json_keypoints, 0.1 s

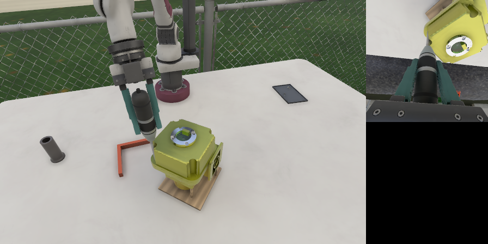R 521 -137 264, 42 8 -90, -8 100 5, 35. Camera 866 -125 561, -74 15 -65, 22 97 -4
{"arm": {"points": [470.3, -145.9, 372.9, 523.1, -164.1, 263.2, 518.5, -109.2, 265.8]}}

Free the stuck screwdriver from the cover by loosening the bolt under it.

{"arm": {"points": [469.2, -141.0, 377.0, 520.7, -143.0, 268.1, 519.0, -123.1, 268.8]}}
